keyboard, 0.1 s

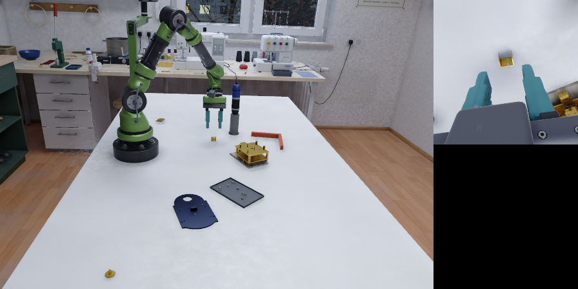R 9 507 1338, 1 96 -28, 100 1 6, 41. Camera 571, 2 41 91, 100 -4 0

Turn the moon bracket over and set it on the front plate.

> w5 k7 z2
